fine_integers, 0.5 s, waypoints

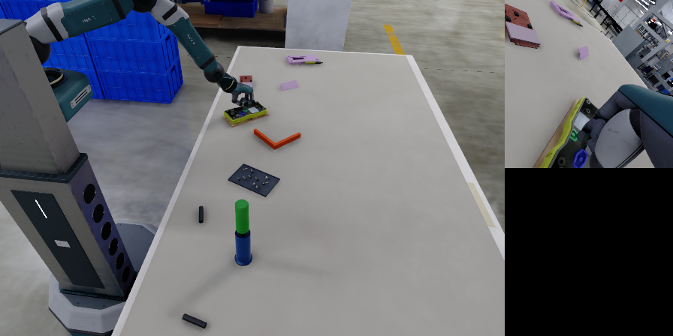R 470 -530 794, 5 -7 -100, 59 -80 9, 0, tips 21 44 80, 18 48 125, 7 44 74. Base. Camera -761 -729 1551, 74 10 -66, 13 -99 0
47001,-53020,79433,29038,9514,456,0,2061,4439,8035,1753,4783,12458,656,4353,7404,0,0,0

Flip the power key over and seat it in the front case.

46317,-52790,79091,29041,9519,462,56,2077,4385,8109,1752,4784,12478,654,4353,7415,12,0,5
